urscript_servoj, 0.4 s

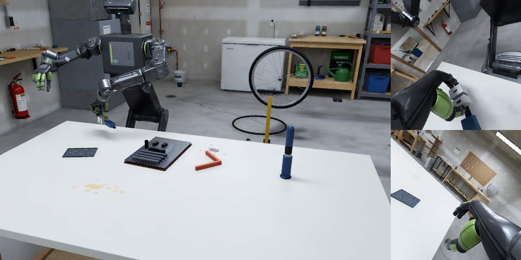R joints 39 58 -31 121 45 -63 33, 522 -242 1021, 33 9 -94, 91 24 34, 61, tips 16 9 124, 24 84 125, 7 85 125, -10 40 66, -22 39 59. L joints 79 26 -100 84 119 -62 -77, 422 28 853, -1 0 -100, 53 85 0, 45, tips 15 -17 124, 24 -76 125, 6 -77 125, -10 -43 56, -21 -42 51. Torso joints 428. Base. Camera 2001 1032 1476, -89 -27 -36, -29 96 0
servoj([0.6812, 1.0173, -0.5355, 2.1188, 0.7874, -1.1040, 0.5747]) # right
rq_move(94) # right
set_thumb([0.016, 0.009, 0.124]) # right
set_index([0.024, 0.084, 0.125]) # right
set_middle([0.007, 0.085, 0.125]) # right
set_ring([-0.010, 0.040, 0.066]) # right
set_little([-0.022, 0.039, 0.059]) # right
servoj([1.3862, 0.4549, -1.7432, 1.4574, 2.0839, -1.0771, -1.3515]) # left
rq_move(136) # left
set_thumb([0.015, -0.017, 0.124]) # left
set_index([0.024, -0.076, 0.125]) # left
set_middle([0.006, -0.077, 0.125]) # left
set_ring([-0.010, -0.043, 0.056]) # left
set_little([-0.021, -0.042, 0.051]) # left
set_torso([0.428])
set_base([0.000, 0.000, 0.0000])

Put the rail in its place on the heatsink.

rq_move(93) # right
set_index([0.024, 0.085, 0.125]) # right
set_ring([-0.010, 0.040, 0.065]) # right
servoj([1.4001, 0.4696, -1.7544, 1.4751, 2.0715, -1.0633, -1.2873]) # left
rq_move(176) # left
set_thumb([0.017, -0.046, 0.117]) # left
set_index([0.023, -0.062, 0.122]) # left
set_middle([0.005, -0.062, 0.121]) # left
set_little([-0.021, -0.041, 0.051]) # left
